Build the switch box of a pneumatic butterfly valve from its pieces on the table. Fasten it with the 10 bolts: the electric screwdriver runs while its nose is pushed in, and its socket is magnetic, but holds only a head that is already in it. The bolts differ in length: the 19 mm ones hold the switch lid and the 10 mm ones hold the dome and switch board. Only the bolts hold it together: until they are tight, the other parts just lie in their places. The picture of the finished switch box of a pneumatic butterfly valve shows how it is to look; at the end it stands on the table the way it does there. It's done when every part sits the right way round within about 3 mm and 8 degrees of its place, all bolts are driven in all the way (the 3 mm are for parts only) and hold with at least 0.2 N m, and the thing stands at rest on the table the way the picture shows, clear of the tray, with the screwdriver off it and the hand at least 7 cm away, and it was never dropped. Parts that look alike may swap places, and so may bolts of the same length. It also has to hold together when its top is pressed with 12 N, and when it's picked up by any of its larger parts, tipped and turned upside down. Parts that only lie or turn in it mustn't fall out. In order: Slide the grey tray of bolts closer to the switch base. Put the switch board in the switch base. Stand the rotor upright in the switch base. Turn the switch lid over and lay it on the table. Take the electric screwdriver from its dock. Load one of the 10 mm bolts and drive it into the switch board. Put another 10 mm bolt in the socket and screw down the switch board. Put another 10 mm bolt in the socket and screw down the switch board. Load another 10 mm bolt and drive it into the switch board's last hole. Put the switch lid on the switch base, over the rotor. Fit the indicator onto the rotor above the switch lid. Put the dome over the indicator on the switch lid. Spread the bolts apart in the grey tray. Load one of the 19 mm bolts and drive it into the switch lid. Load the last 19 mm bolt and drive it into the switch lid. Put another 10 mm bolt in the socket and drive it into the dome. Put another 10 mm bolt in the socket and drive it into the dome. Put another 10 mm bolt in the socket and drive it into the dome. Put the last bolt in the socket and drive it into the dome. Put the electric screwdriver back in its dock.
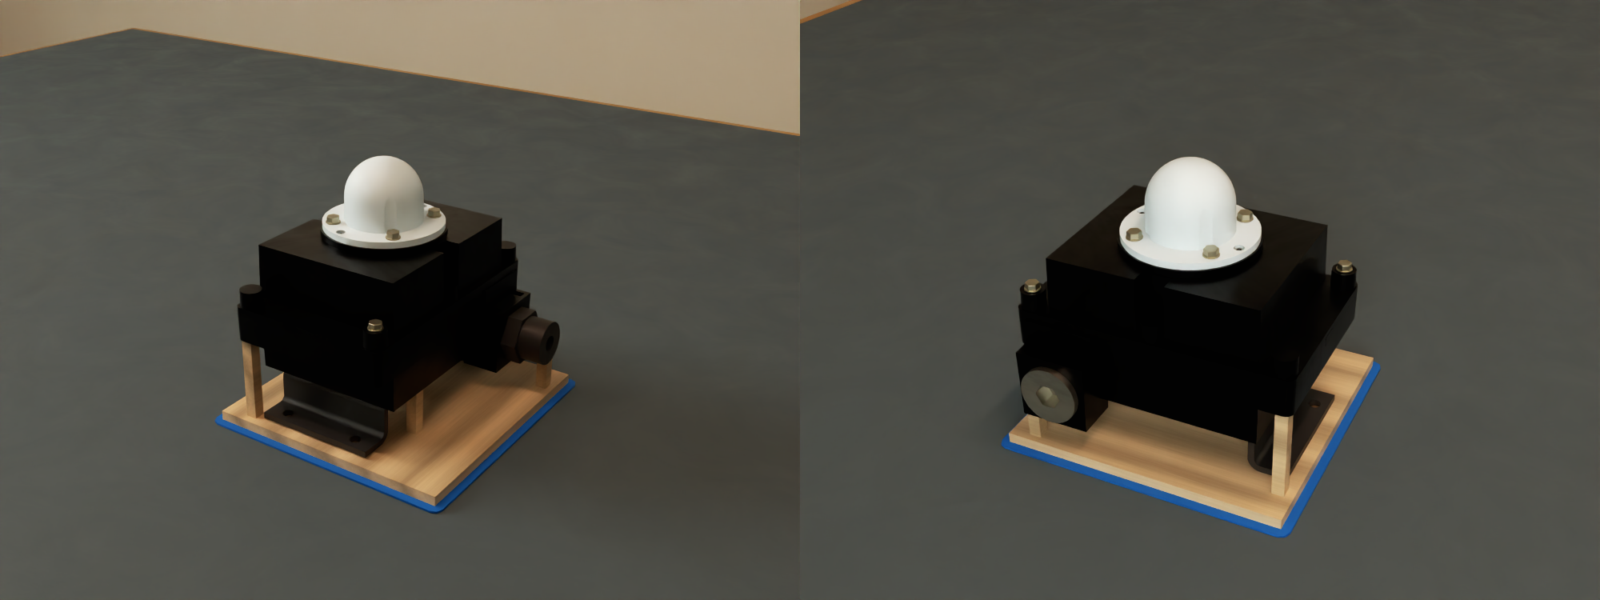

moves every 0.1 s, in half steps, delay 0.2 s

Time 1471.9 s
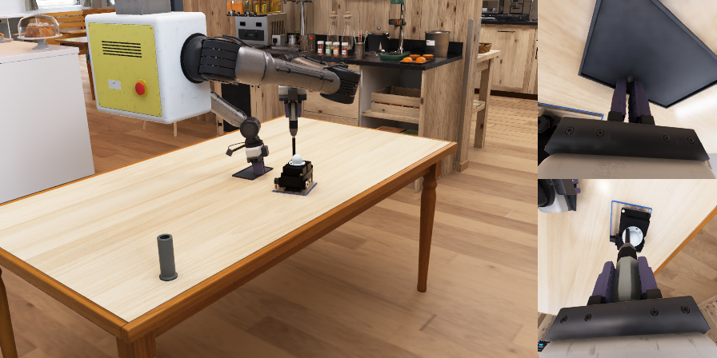C521 R513622733502600501600498499031e547580657 L485685766515599496519501598008e409591766

hold
hold
hold
hold
hold
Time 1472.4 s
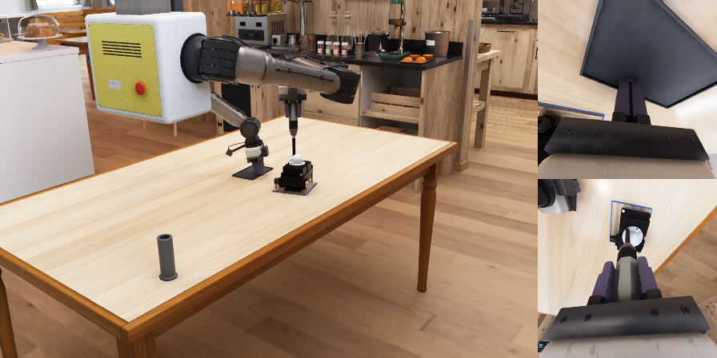C521 R513622733502600501600498499031e547580657 L485685765514599496519501598001e409591766

L498506500502500500500
hold
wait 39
L498504500
L498496500
L496484500502504498500
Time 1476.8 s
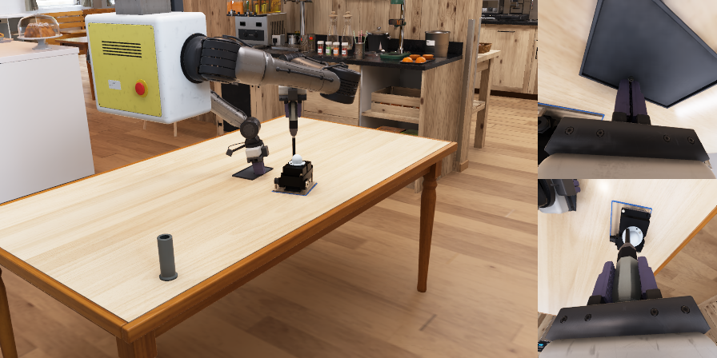C521 R513622733502600501600498499031e547580657 L485685765515599497519500598001e409591766

L496472498508514492500
L496464498514528486500
R498510498 L498468496525544481500
R498504498 L498478494533556477500
R498492498 L496486492539562475500
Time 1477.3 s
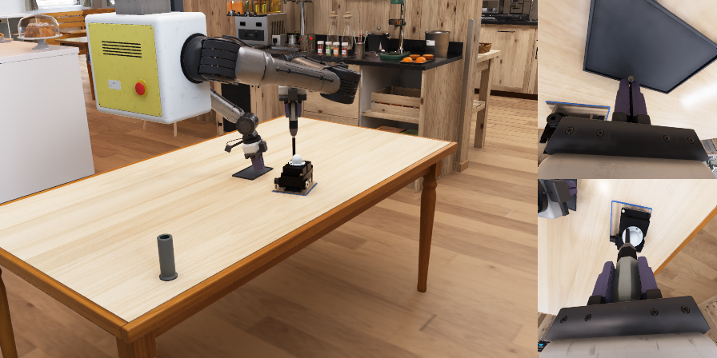C521 R513622733502600501600498499031e547580657 L485679765521598502532491594001e407587769

R498478496 L496488492543562477500
R498462498 L498488494549560480500
R496440502 L500488494553556482500
R484442513 L500486494555554482500
R465454527 L498484494557554484500e476514501
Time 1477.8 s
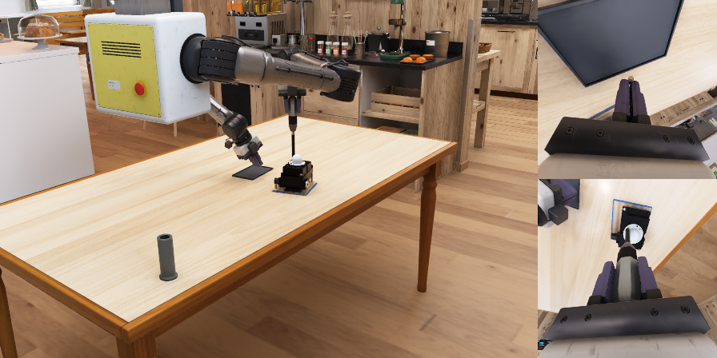C521 R513616733502600500600498499031e547578657 L485674763545587519569452555001e400584773

R441474542 L496484494558552486500
R422488554 L496484496562548488500
R414502559 L496484496566544490500
R412506561 L496482494568540492500
R414508561 L498484494570538494500e488526494
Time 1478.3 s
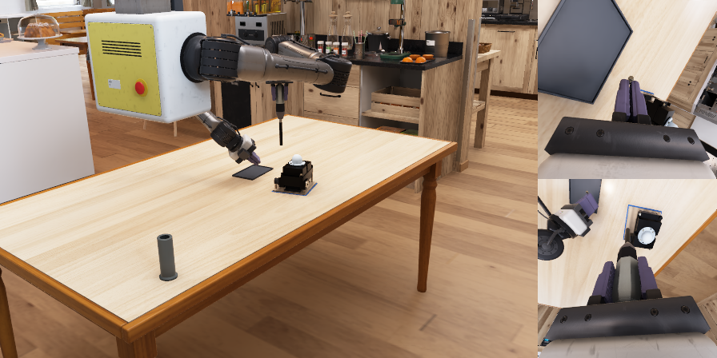C521 R500608742502600500600498500031e542574669 L484670759567566534572431490001e395587773

R418508559 L500484492572534494500e478540489
R434506548 L496484492574530496500e476544487
R453502533 L494482492576524498500e484538486
R478502515 L496484494574520500500e492530486
L496484494572518500500e492530486
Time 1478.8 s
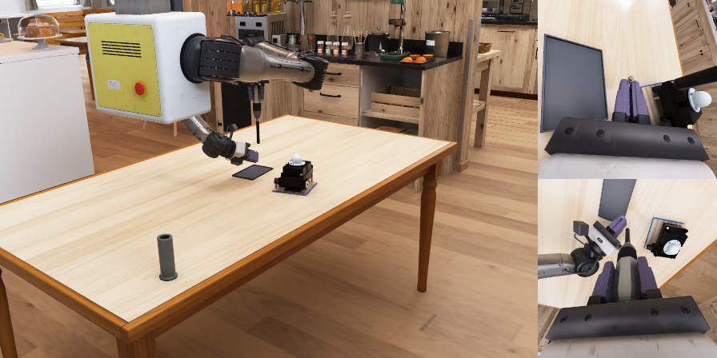C521 R480610756502600500600498500031e527575687 L483666756582537544557456431001e391594771

R500502500 L496488494558514500500
R500502500 L496494496540508499500e492520492
R500502500 L500494498522504499500
L500498500
hold
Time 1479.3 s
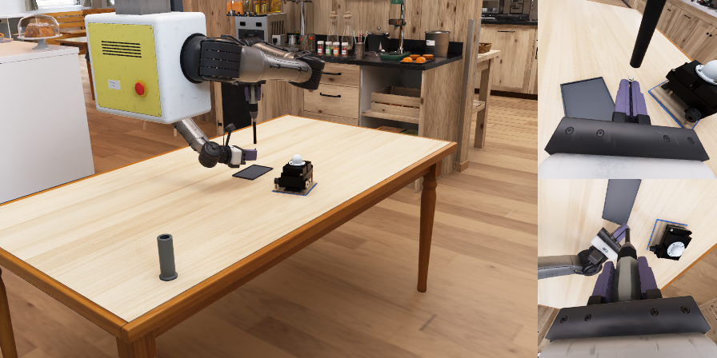C521 R478611758502600500600498500031e524575689 L482664755587514547548496412001e389601769

R500500500
hold
hold
hold
hold
hold
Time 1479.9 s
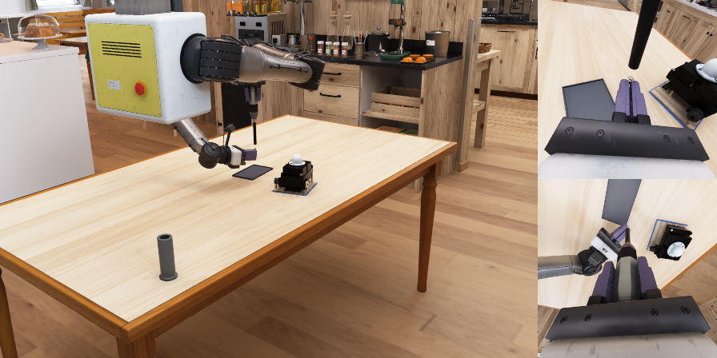C521 R478612758502600500600498500031e524576689 L482664755588513547547497412001e389601768

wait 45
L498494502
L498486502
L498482502
L500484502
L500488500
L502490500
L502494502
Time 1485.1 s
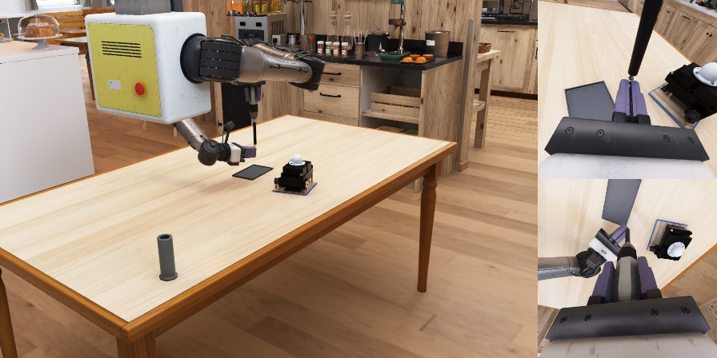C521 R478612758502600500600498500031e524576689 L481661755587513547547497412001e388600769

L506496504
L506496504
L506496502500500502500
L500496500496500510500
L496496498489500520500
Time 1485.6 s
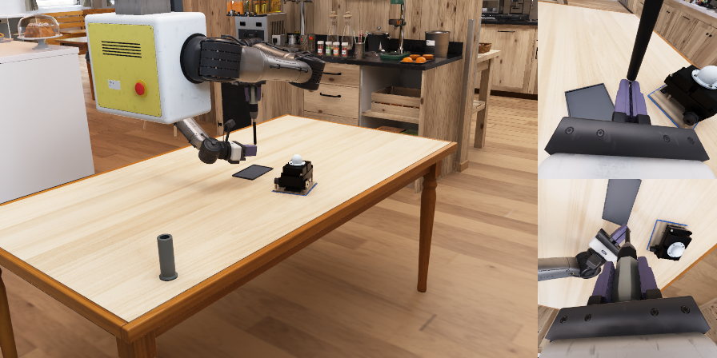C521 R478611758502600501600498500031e524576689 L482659755588513546547497412001e388599770

L494496498487500522500
L494496498489500520500
L496498498494500512500
L498498498
hold
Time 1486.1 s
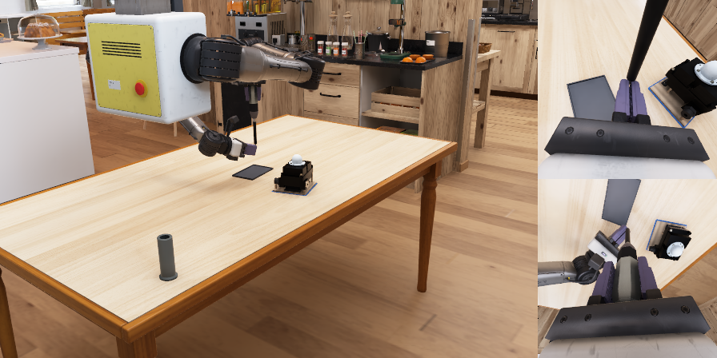C521 R478611758502600500600498500031e524575689 L481659755584530545548498412001e388594772

L498498500500500500500
L500498500
L500498500
hold
hold
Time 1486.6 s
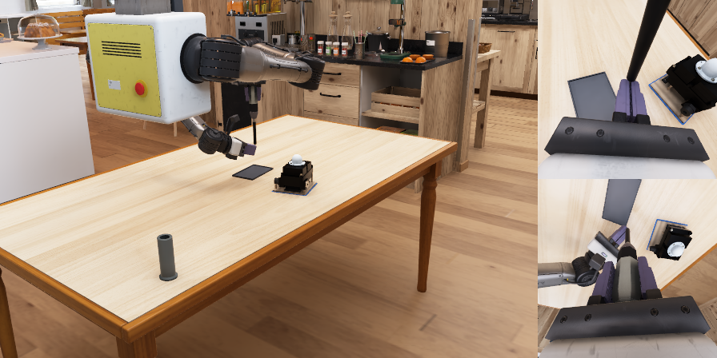C521 R478611758502600500600498500031e524575689 L481659754583533544548498412001e388593773

hold
hold
hold
hold
hold
hold
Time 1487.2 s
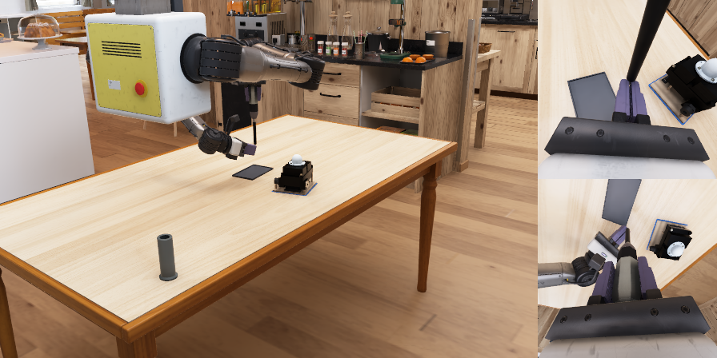C521 R478611757502600500600498500031e524576689 L481659754584532544548498412001e388593773

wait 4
R502500500502494500500 L500500500
R502500500502466500500
R500500500500434500500
R500498500500418500500
R500496502500430500500e510458502
R500496500500496500500e510458502
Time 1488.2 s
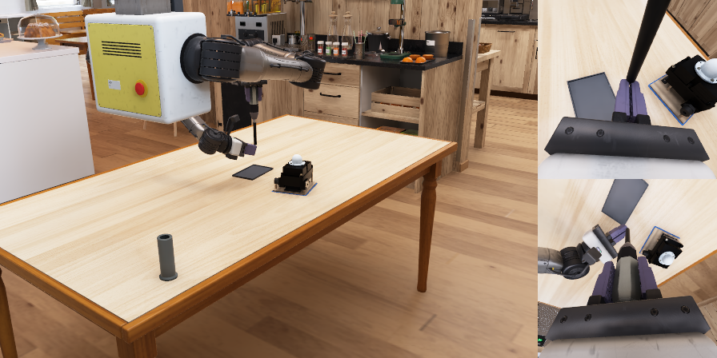C521 R478612757501600501595499530031e525575688 L481659754584532544548498412001e388593773

R502496500500566498500
R500498500500604498500
R500498500500612498500 L498502500500500500500
R500498500500612498500
R500496500500604498500e496506502
